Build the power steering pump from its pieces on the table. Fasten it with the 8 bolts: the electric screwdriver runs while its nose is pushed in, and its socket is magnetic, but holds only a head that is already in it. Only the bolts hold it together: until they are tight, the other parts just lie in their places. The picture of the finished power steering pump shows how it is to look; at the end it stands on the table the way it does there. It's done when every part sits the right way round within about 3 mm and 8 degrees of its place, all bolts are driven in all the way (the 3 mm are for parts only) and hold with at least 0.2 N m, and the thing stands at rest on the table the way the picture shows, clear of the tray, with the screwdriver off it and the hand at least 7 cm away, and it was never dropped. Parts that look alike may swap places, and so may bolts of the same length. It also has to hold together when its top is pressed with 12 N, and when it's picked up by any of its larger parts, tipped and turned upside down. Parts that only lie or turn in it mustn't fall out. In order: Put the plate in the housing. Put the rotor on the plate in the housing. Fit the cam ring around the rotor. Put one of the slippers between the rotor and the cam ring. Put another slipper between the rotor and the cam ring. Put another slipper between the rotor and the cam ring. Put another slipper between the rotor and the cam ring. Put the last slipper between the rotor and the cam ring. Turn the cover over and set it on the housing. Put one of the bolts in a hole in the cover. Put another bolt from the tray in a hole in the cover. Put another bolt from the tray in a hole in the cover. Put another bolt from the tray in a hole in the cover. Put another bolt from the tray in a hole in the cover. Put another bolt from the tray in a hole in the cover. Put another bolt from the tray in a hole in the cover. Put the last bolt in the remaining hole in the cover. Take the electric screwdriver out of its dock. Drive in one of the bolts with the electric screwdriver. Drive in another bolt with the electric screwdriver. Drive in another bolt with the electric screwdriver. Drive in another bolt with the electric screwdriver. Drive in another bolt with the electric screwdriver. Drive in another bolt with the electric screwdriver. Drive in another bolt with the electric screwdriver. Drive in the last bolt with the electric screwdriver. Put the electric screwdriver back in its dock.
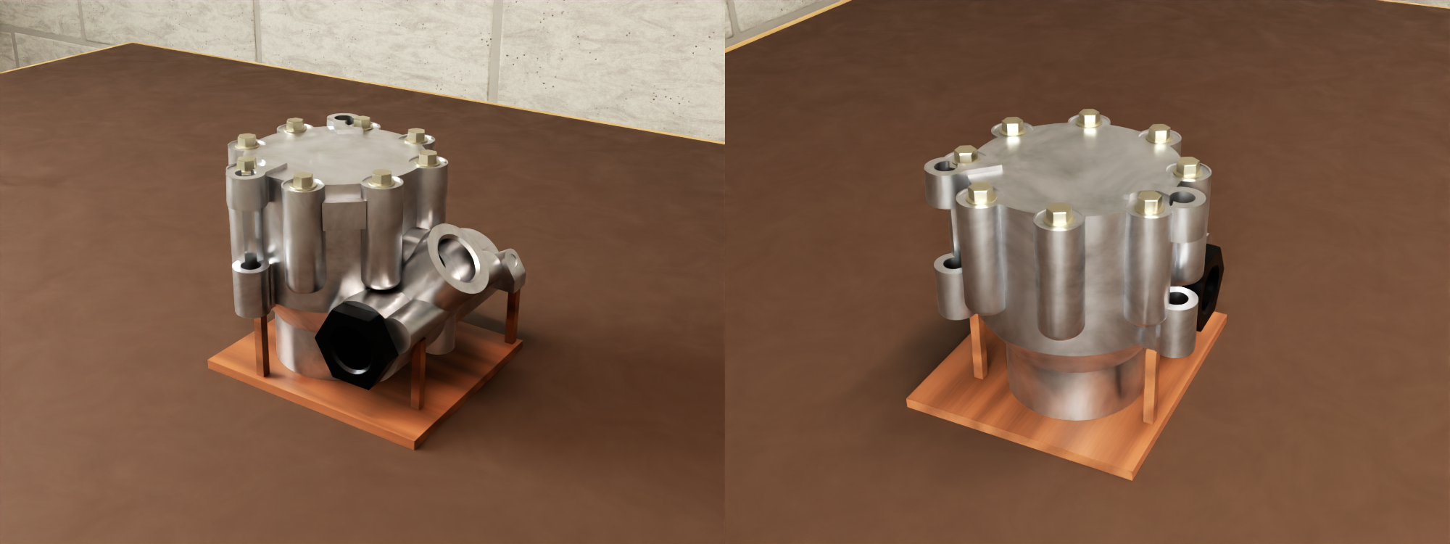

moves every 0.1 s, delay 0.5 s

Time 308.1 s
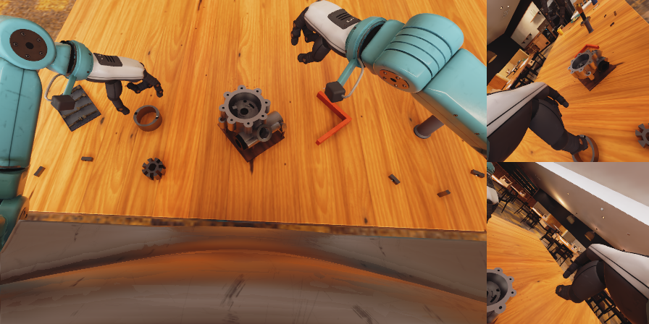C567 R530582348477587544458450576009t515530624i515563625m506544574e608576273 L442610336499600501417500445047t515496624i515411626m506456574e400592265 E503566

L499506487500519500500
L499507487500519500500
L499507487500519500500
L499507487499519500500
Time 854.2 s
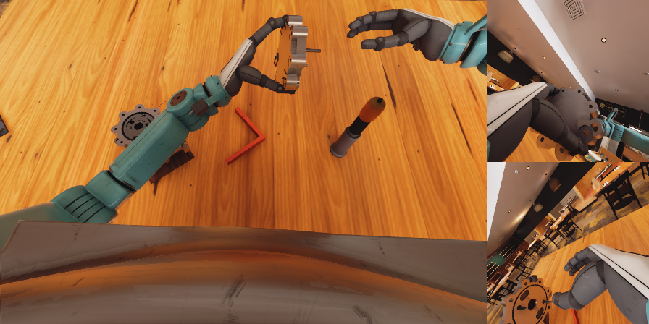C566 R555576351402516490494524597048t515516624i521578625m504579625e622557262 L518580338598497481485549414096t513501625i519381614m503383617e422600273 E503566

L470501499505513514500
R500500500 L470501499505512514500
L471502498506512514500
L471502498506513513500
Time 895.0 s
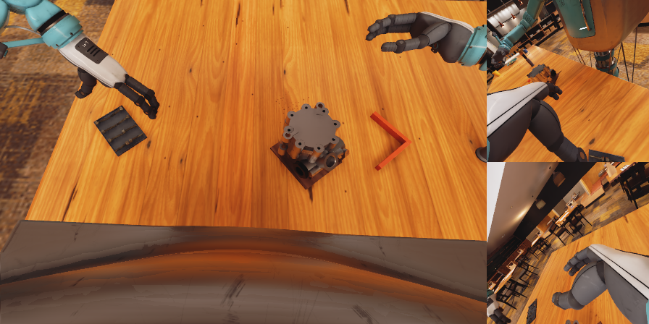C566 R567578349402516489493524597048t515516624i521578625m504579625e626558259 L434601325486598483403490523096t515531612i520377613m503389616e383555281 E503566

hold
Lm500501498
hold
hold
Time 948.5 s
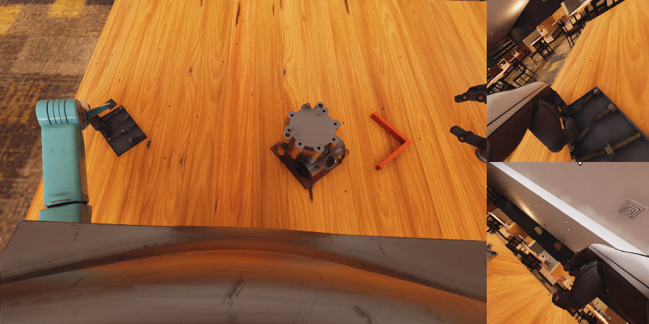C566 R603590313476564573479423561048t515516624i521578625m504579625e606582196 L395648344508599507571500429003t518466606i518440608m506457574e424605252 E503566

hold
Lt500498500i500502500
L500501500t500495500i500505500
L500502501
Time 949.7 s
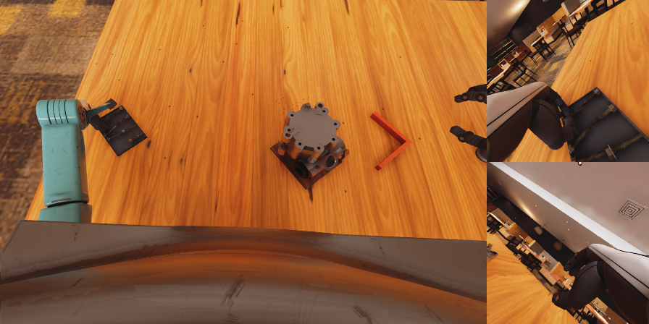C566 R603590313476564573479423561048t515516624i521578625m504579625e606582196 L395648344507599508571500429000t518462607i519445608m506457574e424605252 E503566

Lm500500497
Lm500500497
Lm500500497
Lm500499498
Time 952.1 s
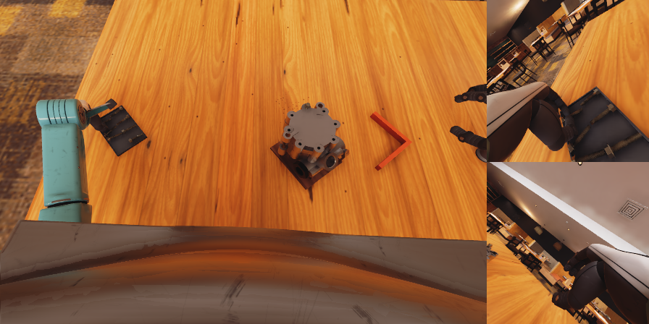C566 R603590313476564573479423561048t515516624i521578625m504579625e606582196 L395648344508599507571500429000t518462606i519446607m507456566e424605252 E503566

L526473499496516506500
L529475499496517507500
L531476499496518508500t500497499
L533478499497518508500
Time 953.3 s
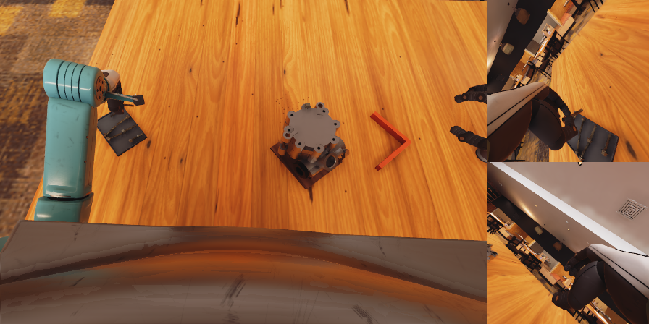C566 R603590313476564573479423561048t515516624i521578625m504579625e606582196 L423621342482598499521502402000t518462606i519446608m507456566e421604255 E503566

L538488496502518508500
L538489496502518508500
L538490496503518508500
L539491495503518508500
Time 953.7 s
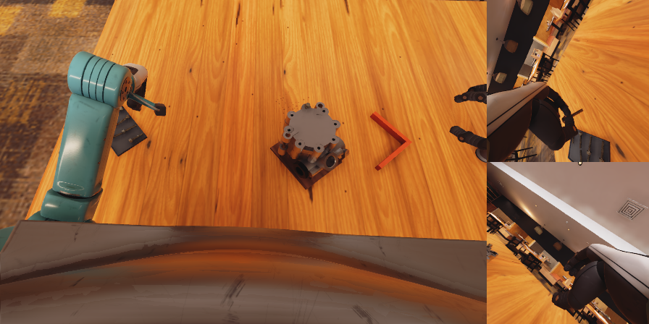C566 R603590313476564573479423561048t515516624i521578625m504579625e606582196 L438615341470595504495503400000t518462606i519446608m507456566e421603258 E503566

L539491495504518507500
L538492495504518507500
L537493495505518507500
L538494495505518506500i500504498
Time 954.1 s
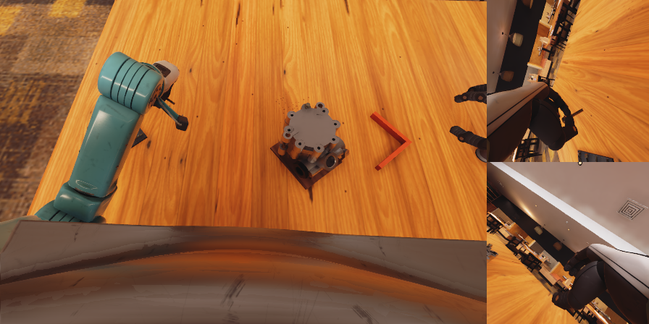C566 R603590313476564573479423561048t515516624i521578625m504579625e606582196 L454610340461591516469503405000t518462606i519446608m507456566e424603262 E503566

L538494496506517506500
L538494496506517505500e506496510
L537495496507518505500e498492516
L537496496507519505500e497491517
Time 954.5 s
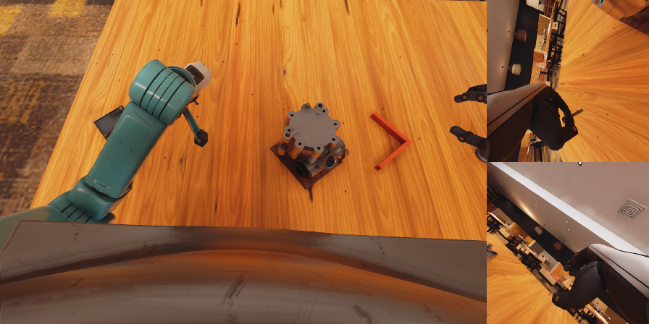C566 R603590313476564573479423561048t515516624i521578625m504579625e606582196 L470606338457584532445504417000t518462606i519446608m507456566e428602265 E503566

L537497496507518504500
L538497495507518503500
L538498495508518503500
L537499495508518503500
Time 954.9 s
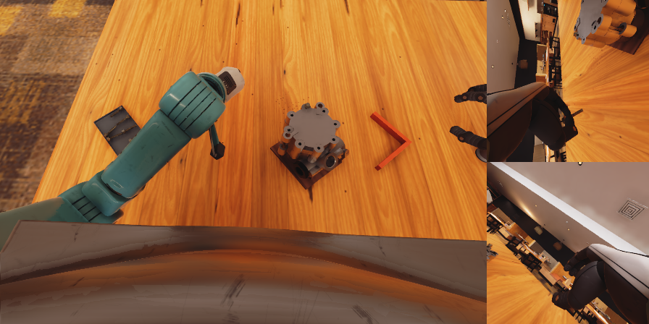C566 R603590313476564573479423561048t515516624i521578625m504579625e606582196 L486603337460577550425505434000t518462606i519446608m507456566e431601269 E503566

L536499496508518502500
L536501495508518502500
L534503495508517501500
L529506497507515501500
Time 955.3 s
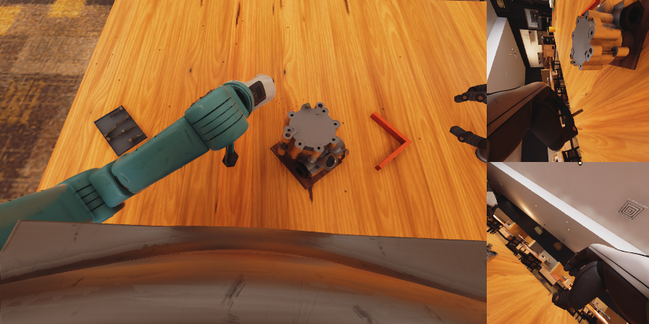C566 R603590313476564573479423561048t515516624i521578625m504579625e606582196 L503601336471568567410505456000t518462606i519446608m507456566e432598274 E503566

L524508498505513500500
L517509499504509500500
L511509499503506500500
L506507499
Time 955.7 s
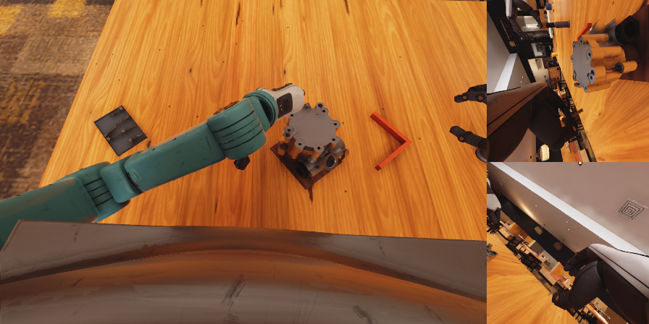C566 R603590313476564573479423561048t515516624i521578625m504579625e606582196 L519601335487558580402505481000t518462606i519446608m507456566e435597277 E503566

L502506499
hold
L500501500
hold
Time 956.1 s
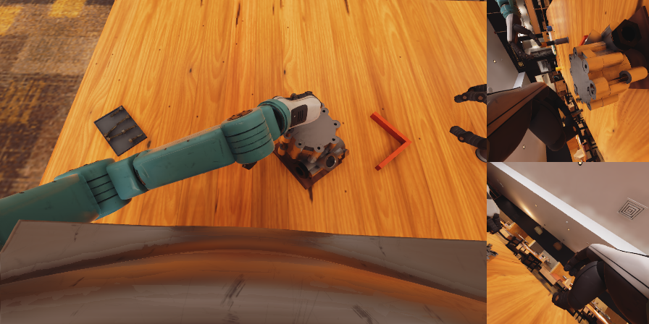C566 R603590313476564573479423561048t515516624i521578625m504579625e606582195 L528604334500552585400505497000t518462606i519446608m507456566e436596279 E503566

hold
hold
hold
hold
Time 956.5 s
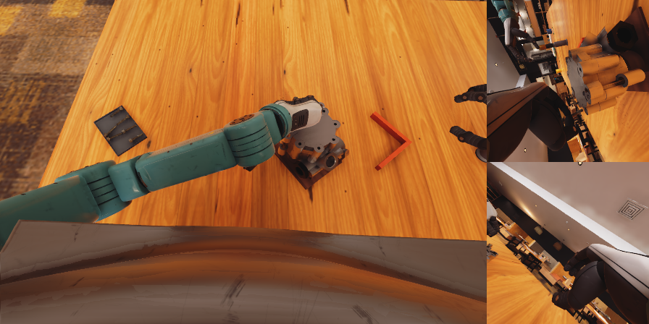C566 R603590313476564573479423561048t515516624i521578625m504579625e606582196 L529606334501552586400505499000t518462606i519446608m507456566e437596278 E503566

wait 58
L500501500500501500500
L499502499500501501500
L499503498499501501500
L499503498499501501500
L500503499
L500502500
L500502501
hold
L500501501
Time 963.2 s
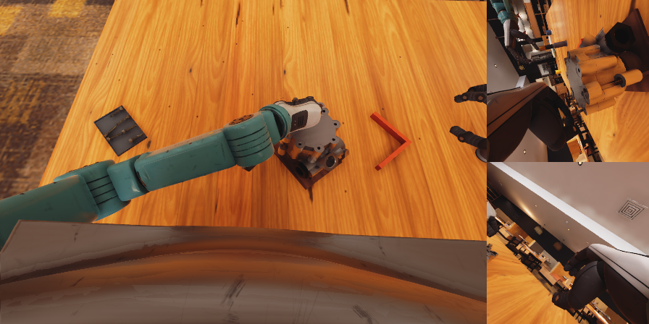C566 R603590313476564573479423561048t515516624i521578625m504579625e606582196 L529607334502552585400504500000t518462606i519446608m507456566e436596278 E503566

L500500501501500500500
L500500500504500500500
L500501498507500500500
L500501497510500500500
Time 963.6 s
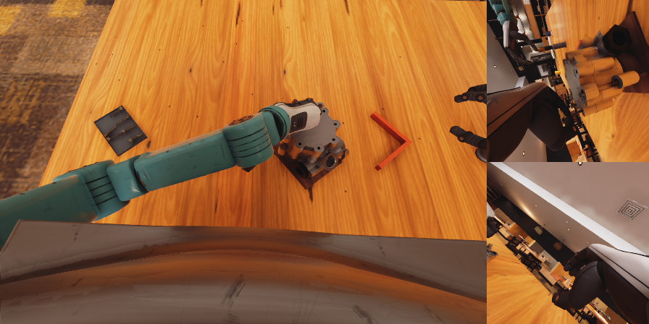C566 R603590313476564573479423561048t515516624i521578625m504579625e606582196 L529608333502552585400504500000t518462606i519446608m507456566e436596278 E503566

L500501496511500500500
L500502496511500500500e497505491
L500502496511500500500
L500502497509500500500
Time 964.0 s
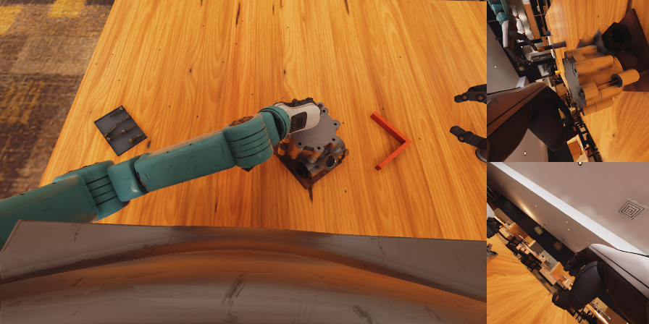C566 R603590313476564573479423561048t515516624i521578625m504579625e606582196 L529608334502550586400504500000t518462606i519446608m507456566e436596278 E503566

L500502497507500500500
hold
L500500499502500500500
hold
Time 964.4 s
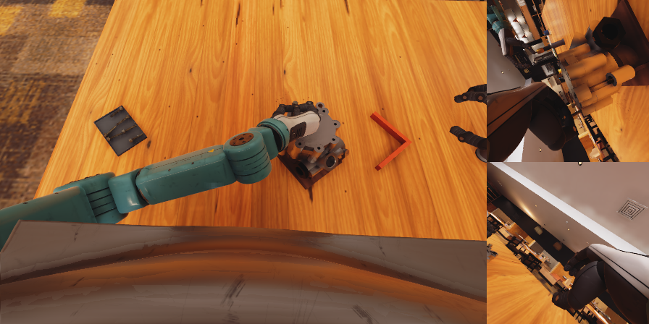C566 R603590313476564573479423561048t515516624i521578625m504579625e606582196 L529608332502537593400503501000t518462606i519446608m507456566e435599273 E503566

L500500500
hold
hold
hold
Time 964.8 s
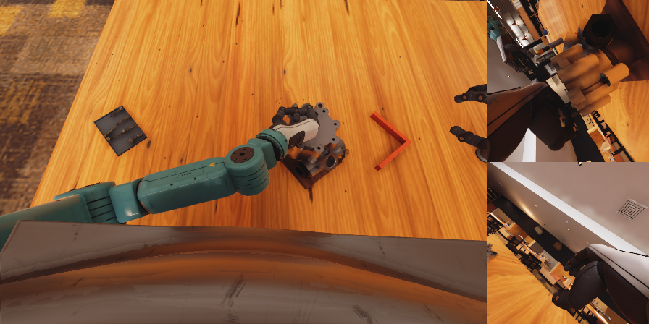C566 R603590313476564573479423561048t515516624i521578625m504579625e606582196 L529608332502527596400503501000t518462606i519446608m507456566e434601270 E503566

hold
hold
hold
hold
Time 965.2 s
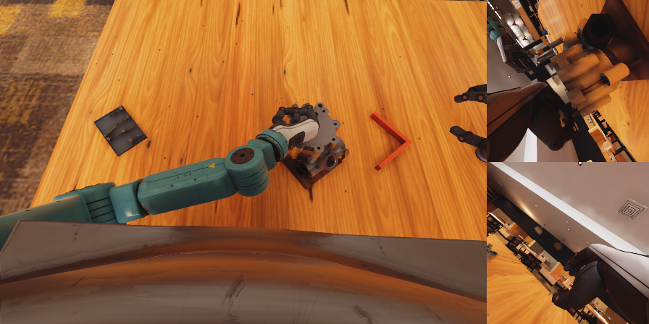C566 R603590313476564573479423561048t515516624i521578625m504579625e606582196 L529608332502527596400503501000t518462606i519446608m507456566e434601270 E503566

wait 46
Lt500497499i501505497
Lt501492496i502509494
L500501500t502487493i503513491
L500503500t502486492i503514490m500500498
L500505500
L500505500
L500505500m500499499
L500504500
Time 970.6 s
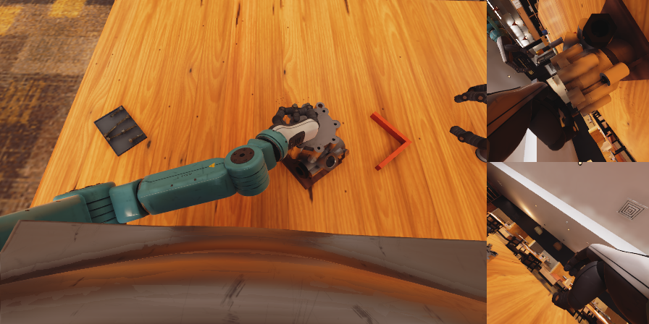C566 R603590313476564573479423561048t515516624i521578625m504579625e606582196 L529608332502527596400503501000t518462606i519447608m507456566e434601270 E503566

L500503499t501489494i502511492m500500499
Lt500496498i500504498m500501500
L500501500t500501500i500499500
Lt500502500m500500501
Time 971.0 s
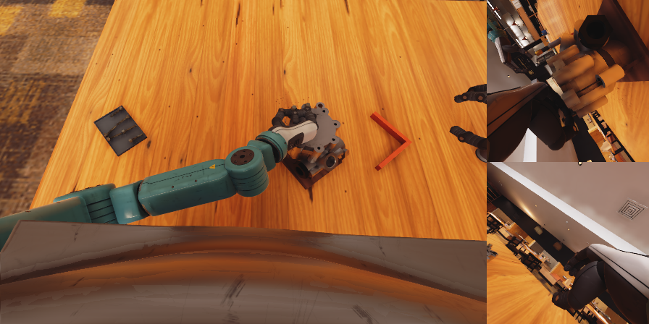C566 R603590313476564573479423561048t515516624i521578625m504579625e606582196 L529610332502527596400503501000t518461606i519447608m507456564e434601269 E503566

L500500500t500502500i500498500
Lt500503500i500497500
Lt500506502i499493500m500501502
Lt500507501i499492500m500501505
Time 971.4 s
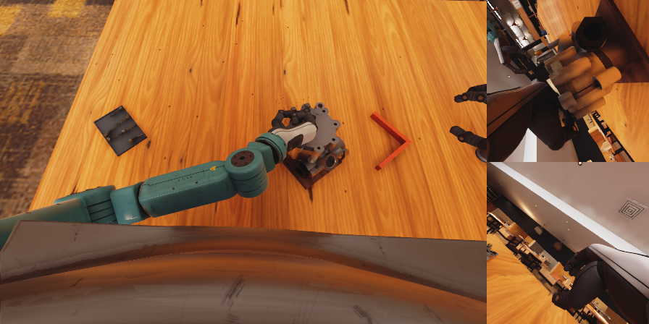C566 R603590313476564573479423561048t515516624i521578625m504579625e606582196 L529611332502527596400503501000t518462606i519447608m507455563e434601269 E503566

Lt500505501m500500506
Lt499502499m500500506
Lm500500505
Lm500500504
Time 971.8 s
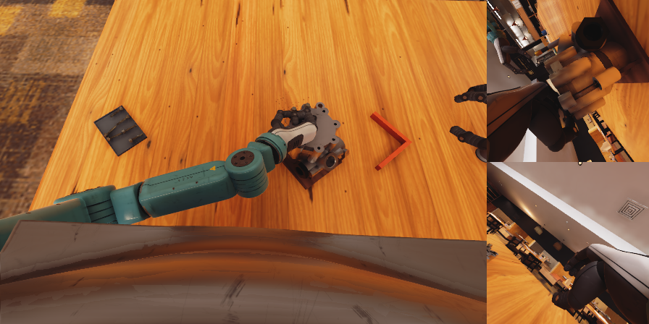C566 R603590313476564573479423561048t515516624i521578625m504579625e606582196 L529611332502527596400503501000t518464606i519444608m507455564e434601269 E503566

hold
hold
hold
hold
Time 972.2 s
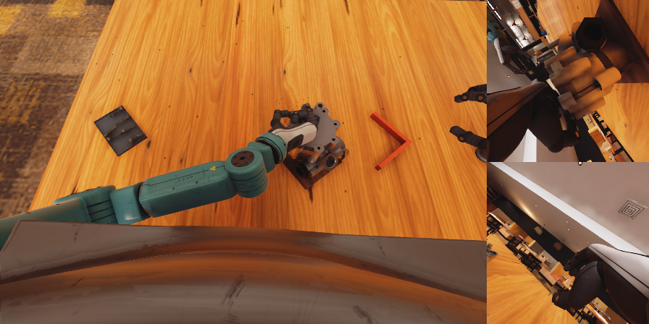C566 R603590313476564573479423561048t515516624i521578625m504579625e606582196 L529611332502527596400503501008t518470607i518437608m507456571e434601269 E503566

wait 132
L500499500
L500496500
L498493500499499499500
L496491501498497499500
L491489501497495500500
L487488501495492500500
L481490501493489499500
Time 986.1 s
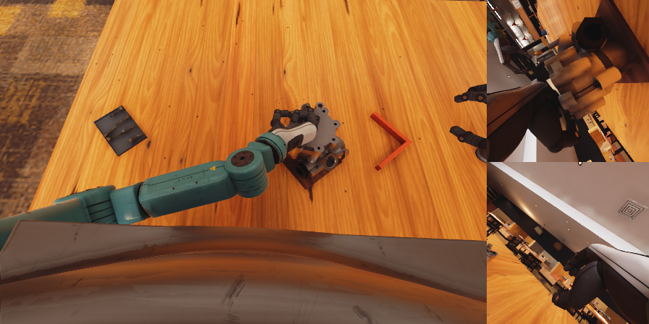C566 R603590313476564573479423561048t515516624i521578625m504579625e606582196 L529611332502527596400503501008t517470607i518437608m507456574e434601269 E503566

L477493502492487499500
L474496502491485499500t500499499i500501499
L472499502490484498500t500496498i500504498m500500499
L472501502490483497500t501494498i501505498m500500497
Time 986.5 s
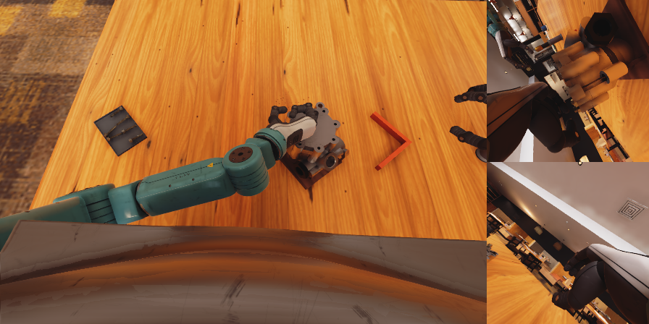C566 R603590313476564573479423561048t515516624i521578625m504579625e606582196 L526607332497530595400504496008t517470607i518437608m507456574e434601269 E503566

L472502503491483497500i501505498
L472502503491483496500m500500497
L471502504491483496500t500503502i499497502m500500502
L471503504491483495500e502502496
